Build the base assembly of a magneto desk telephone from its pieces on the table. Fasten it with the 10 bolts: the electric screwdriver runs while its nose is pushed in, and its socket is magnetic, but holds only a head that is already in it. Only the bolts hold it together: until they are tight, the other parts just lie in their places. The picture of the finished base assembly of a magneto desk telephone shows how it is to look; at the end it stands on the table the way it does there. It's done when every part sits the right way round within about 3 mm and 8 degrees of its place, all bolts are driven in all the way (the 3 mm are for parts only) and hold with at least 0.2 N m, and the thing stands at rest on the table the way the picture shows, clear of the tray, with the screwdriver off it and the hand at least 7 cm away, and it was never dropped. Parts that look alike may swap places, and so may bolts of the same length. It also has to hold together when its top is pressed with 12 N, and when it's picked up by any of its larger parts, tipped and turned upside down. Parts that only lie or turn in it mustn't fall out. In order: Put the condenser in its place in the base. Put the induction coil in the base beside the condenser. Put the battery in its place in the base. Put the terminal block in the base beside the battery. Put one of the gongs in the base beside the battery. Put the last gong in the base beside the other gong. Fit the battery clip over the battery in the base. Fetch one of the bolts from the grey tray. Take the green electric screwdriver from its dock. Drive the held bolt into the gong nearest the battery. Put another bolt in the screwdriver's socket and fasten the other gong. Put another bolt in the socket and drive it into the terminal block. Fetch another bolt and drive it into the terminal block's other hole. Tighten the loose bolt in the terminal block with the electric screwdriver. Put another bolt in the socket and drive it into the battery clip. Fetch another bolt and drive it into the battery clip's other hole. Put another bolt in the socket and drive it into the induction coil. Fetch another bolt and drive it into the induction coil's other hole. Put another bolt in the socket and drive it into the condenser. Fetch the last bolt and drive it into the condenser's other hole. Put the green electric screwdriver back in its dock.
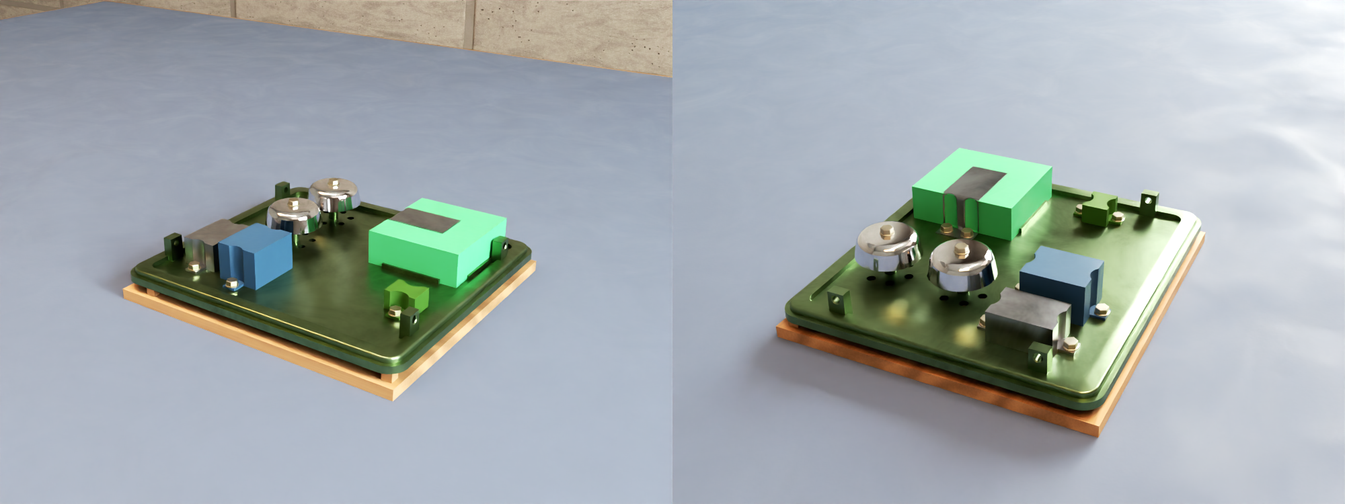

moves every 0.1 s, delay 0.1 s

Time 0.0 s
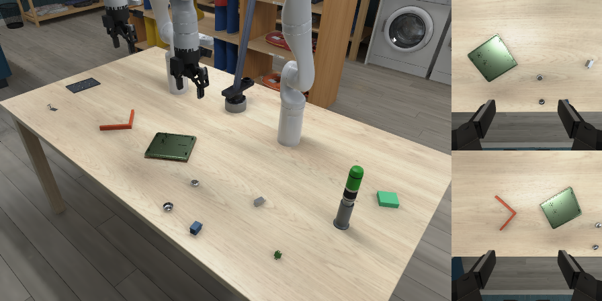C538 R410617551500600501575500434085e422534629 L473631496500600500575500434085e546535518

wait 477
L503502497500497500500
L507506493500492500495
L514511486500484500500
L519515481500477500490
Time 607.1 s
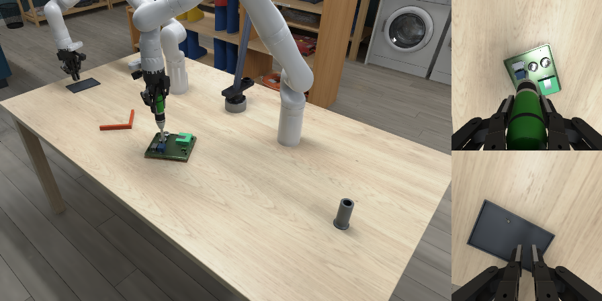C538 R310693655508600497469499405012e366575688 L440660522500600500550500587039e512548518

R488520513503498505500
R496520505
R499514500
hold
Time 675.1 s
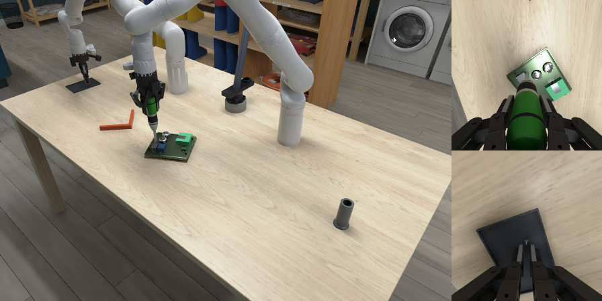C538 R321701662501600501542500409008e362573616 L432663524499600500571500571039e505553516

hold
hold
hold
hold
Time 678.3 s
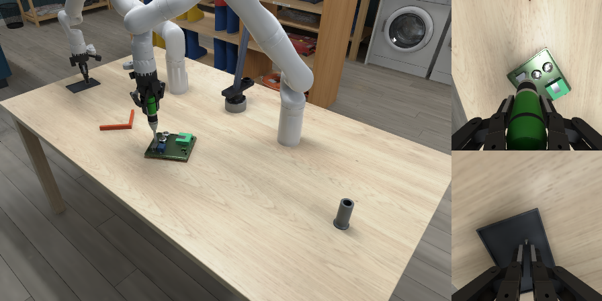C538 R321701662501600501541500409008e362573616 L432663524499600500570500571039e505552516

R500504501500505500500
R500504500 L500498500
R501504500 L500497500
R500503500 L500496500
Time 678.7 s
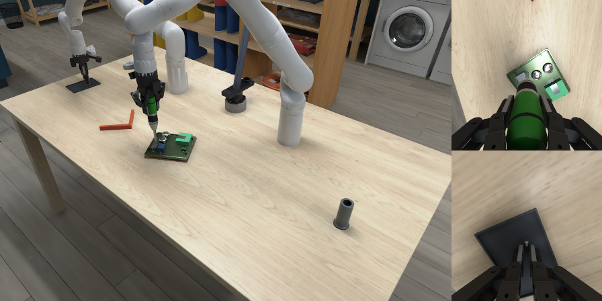C538 R321703662501600501536500407008e361574616 L433663524499600500568501573039e506552516

L500494500
R500501500 L500492500
L500490500
R500500500500500500492 L499490500
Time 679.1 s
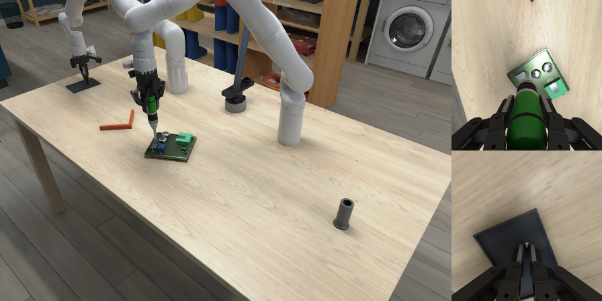C538 R321703662501600501536501407008e361574616 L433661524499600500568500573039e506552516

R500500500 L499487500
L500483500
L500483500
L500484500
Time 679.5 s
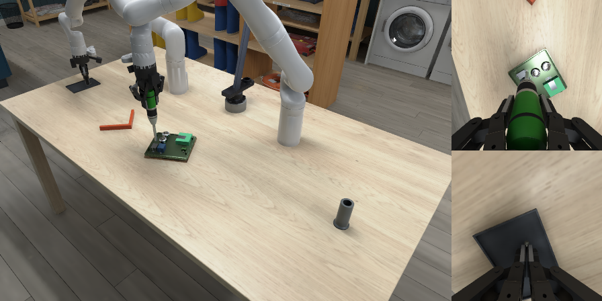C538 R321703662501600501536501407002e361574616 L433655524499600500568500573039e507551517

hold
hold
L500500500
L500499500
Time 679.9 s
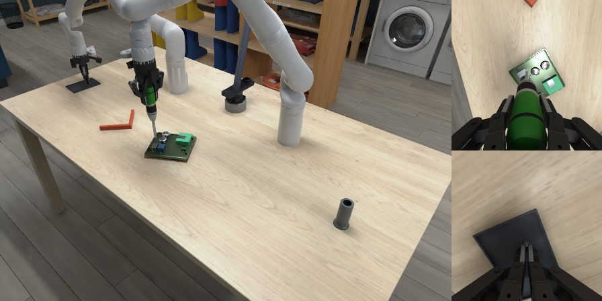C538 R321703662501600501536501407002e361574616 L432653524499600500568500573039e508550517

Re501496506
hold
hold
hold
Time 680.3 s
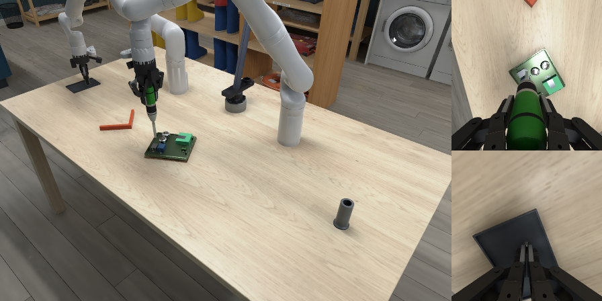C538 R321703662501600501536501407002e361573617 L432653524499600500568500573039e508550517

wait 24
R500499500
R501493499499498500500
R502486496499496500500
R505485489497489499500
R511490479495480498500
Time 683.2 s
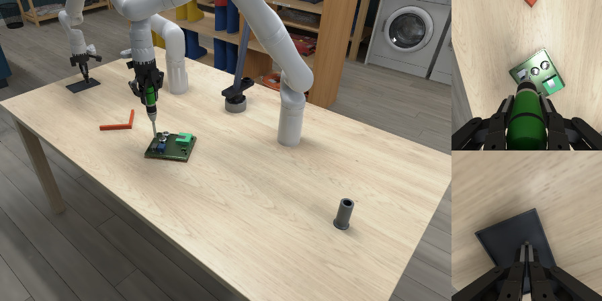C538 R321701662501600500538500407002e363571618 L432653524499600500568500573039e508550517

R513493474493474498500
R514494471492471497500
R515494470491470497500
R515494469491469498500
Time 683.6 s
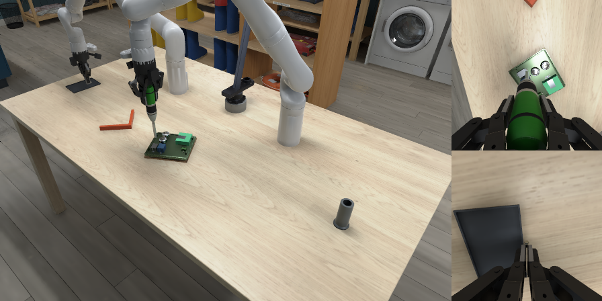C538 R326697651505600492568491427002e367565621 L432653524499600500568500573039e508550517

R516494470491469498500
R516494469491469498500
R515493469490470499500
R516494470490470499500
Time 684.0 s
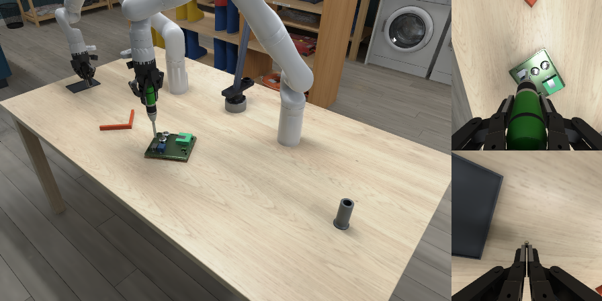C538 R333694639514598483592481466002e370561624 L432653524500600500568500573039e508550517

R518495470489470500500
R517495470488470501500
R518495470487470501500
R518496470487471501500
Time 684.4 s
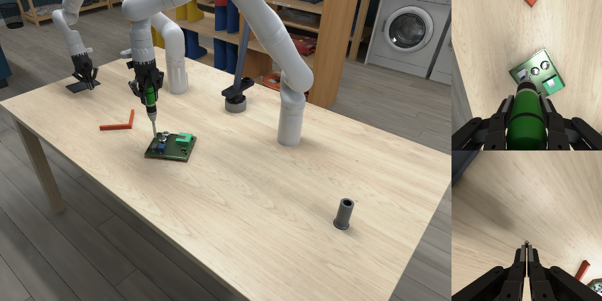C538 R340692626522594476597480513002e371559626 L432653524499600500568500573039e508550517

R518496471487471502500
R519496472486471502500
R520496471485472502500
R521497471484473503500
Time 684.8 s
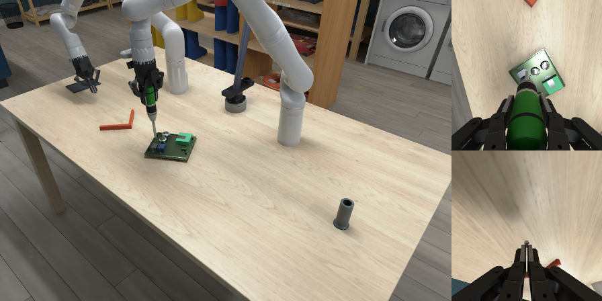C538 R348690614532590470582489556002e371559629 L432653524499600500568500573039e508550517

R521497472483473503500
R521496473483474503500
R521496473482474504500
R520497474482475505500
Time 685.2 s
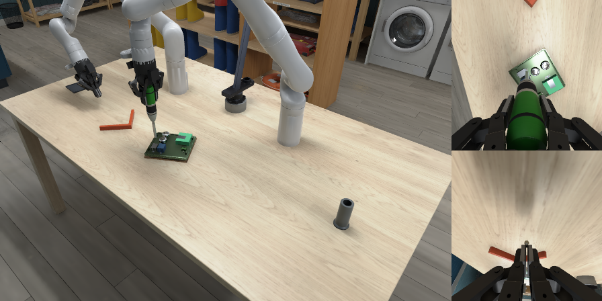C538 R356689602541584464554509584002e370559632 L432653524499600500568500573039e508550517

R520497475481476505500
R520497474481476505500
R520497475481476506500
R521497475480477506500
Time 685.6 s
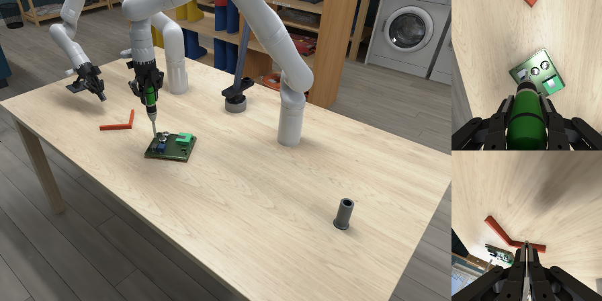C538 R364688590549577459519536591002e367561635 L432653524499600500568500573039e508550517

R520496477479478506500
R520497477479479506500
R520497477479479506500
R519497478478480506500
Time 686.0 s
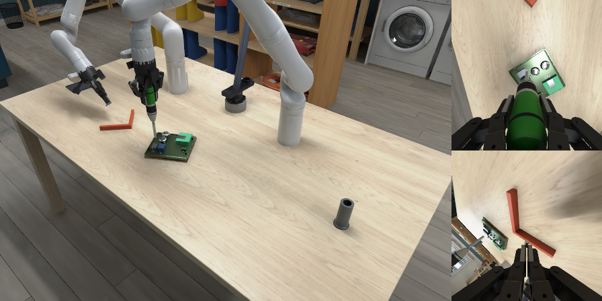C538 R372687581556570456489559580002e363565637 L432653524499600500568500573039e508550517

R518497479477481506500
R518497480477481507500
R519497480477482507500
R518497481477483507500
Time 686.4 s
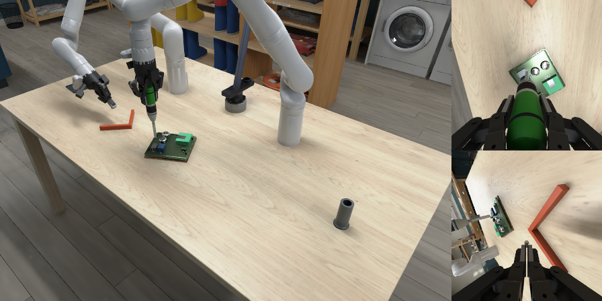C538 R381685571564560452459579545002e358571640 L432653524499600500568500573039e508550517

R518497482476483508500
R517497482475484508500
R518498482475484508500
R517499483475484508500
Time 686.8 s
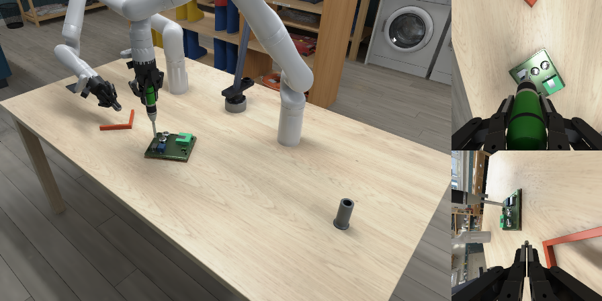C538 R389684563570551450443582504002e352579644 L432653524499600500568500573039e508550517

R516499483474485508500
R517499483473485508500
R518498483473486508500
R517499484473486509500
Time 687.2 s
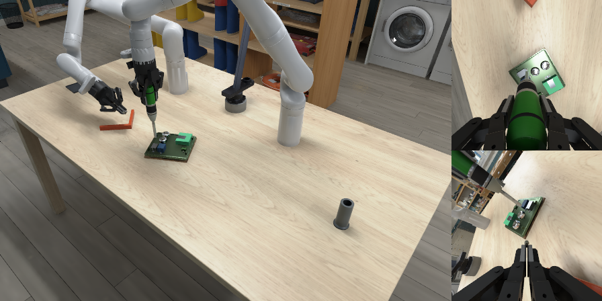C538 R396683555576540450438568460002e345591646 L432653524499600500568500573039e508550517

R516499485473486509500
R516500485473486508500
R515500486475488507500
R515500487477489506500
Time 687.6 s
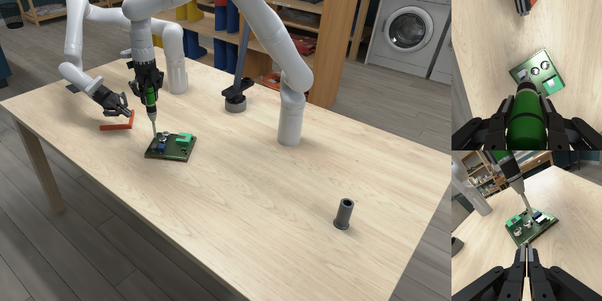C538 R403683548582531452443537426002e339606646 L432653524499600500568500573039e508550517

R511499489480491506500
R510499491484492505500
R506499493488494503500
R505500496492496502500
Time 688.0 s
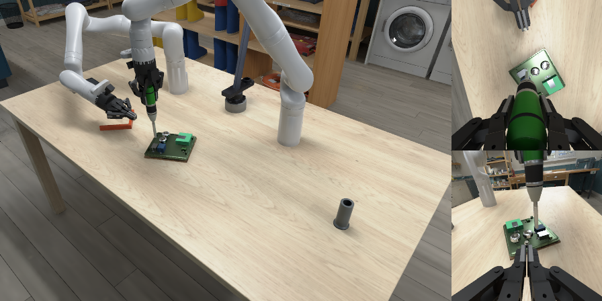C538 R408683544586525456453508412002e337617644 L432653524499600500568500573039e508550517

R502500498
hold
R500500500500500500500
hold
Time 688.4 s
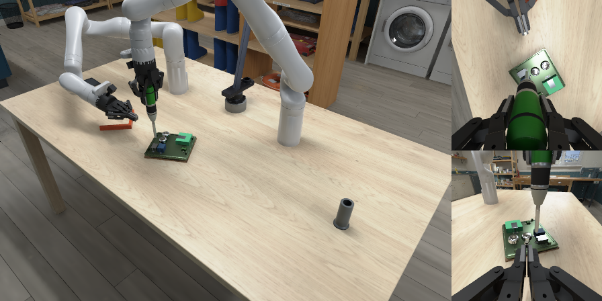C538 R409682543587523457456500410002e336620643 L432653524499600500568500573039e508550517

hold
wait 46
L498497501
L495493505
L489487510
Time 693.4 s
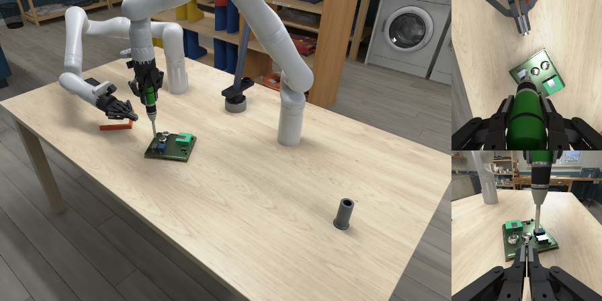C538 R409682543587523457456500410002e336620643 L432652524499600500568500573039e508550517

L482480516500501500500
L477474519500502500500
L474471523500502500500
L473471524500502500500
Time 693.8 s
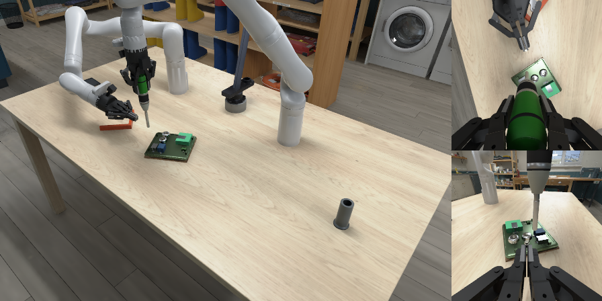C538 R409682543587523457456500410002e336620643 L424643531500600500569500572039e503553520

L475473522500502500500
L479480517500502500500
L484494513
L490505509
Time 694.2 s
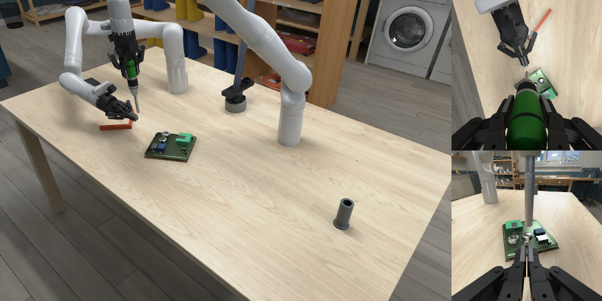C538 R409682543587523457456500410002e336620643 L415634540500600501571500570039e493560527

L495509504
L498505500
R500499500 L500502500
hold
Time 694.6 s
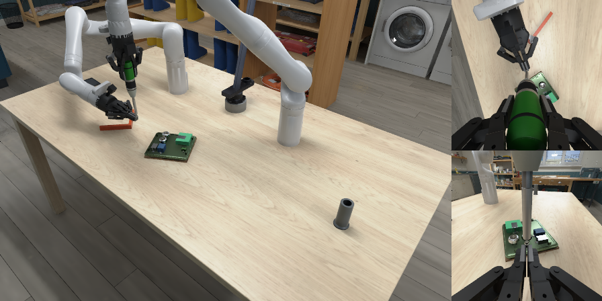C538 R409682543587523457456500410002e336620643 L413637541500600500571500570039e490563528

hold
hold
hold
L500499500
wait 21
L500499500
L499500500
L499501500
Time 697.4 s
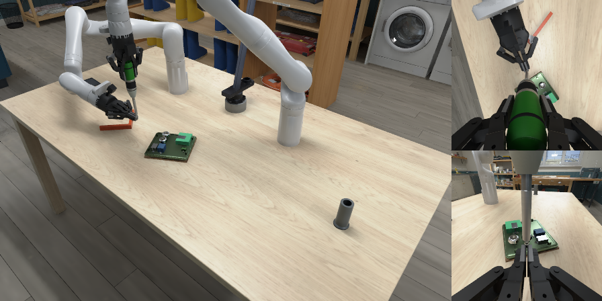C538 R409682543587523457456500410002e336620643 L413637542500600501571500570039e490562528

hold
L500500500
L500500500
L500501500500498500500
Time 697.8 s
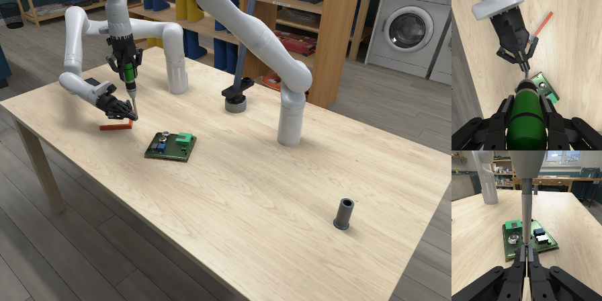C538 R409682543587523457456500410002e336620643 L412638542500600501571500570039e490563528

L500501500500495500500
L500500500500498500500
L500500500500507500500
L500499500500510500500
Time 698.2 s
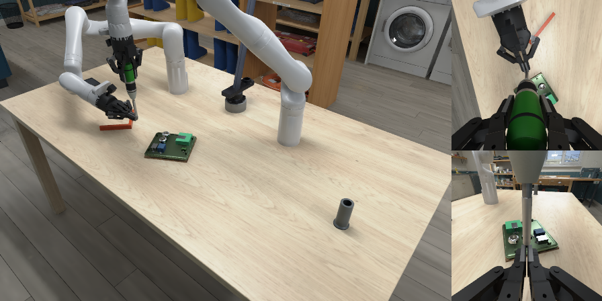C538 R409682543587523457456500410002e336620643 L412639542500600501570500572039e490563528

L500499500500502500500
L501499500500496500500
hold
hold
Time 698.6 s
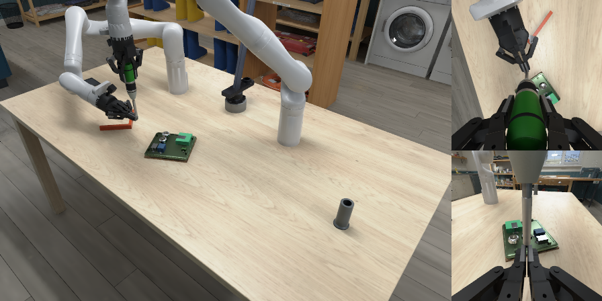C538 R409682543587523457456500410002e336620643 L412639542500600501572500570039e490563528

hold
hold
hold
L500499500
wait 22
R500501500500500500514
R500501500500500500503
hold
R496498502 L500494499
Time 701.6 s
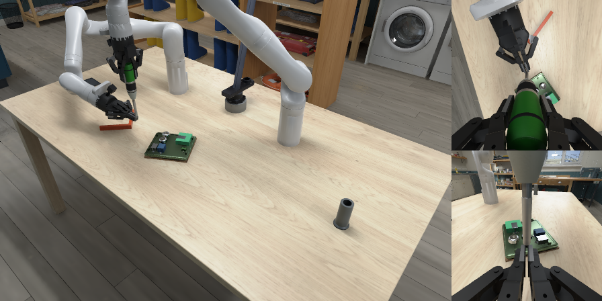C538 R409682543587523457456500410014e336620643 L413639542500600500572500570039e490562528

R489496505 L501489498
R479494510 L507492490
R472492514 L514503479
R465490517 L521514467500499500500
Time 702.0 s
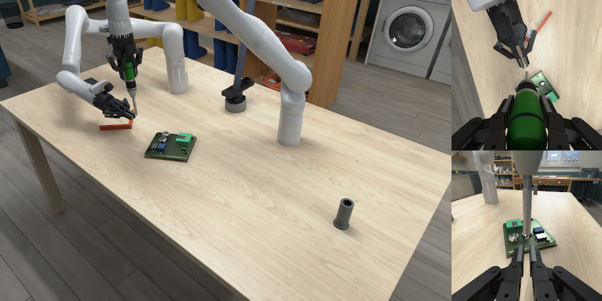C538 R405681545587523457456500410008e336619645 L414637540500600500572500569039e491561527

R460489520 L525517462
R460490520e502493511 L527517460
R463491519 L526517459e524486483
R470492515 L522520466
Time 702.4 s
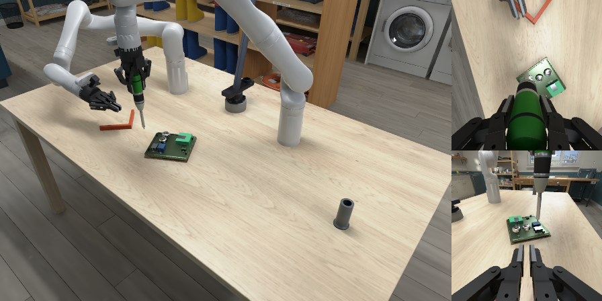C538 R389677553587524457455500411008e337615652 L423644525499600500572500570039e502554518

R475493512 L516522475
R483495509 L510523487499500500500
R488497506 L505522494
R494499503 L501517499
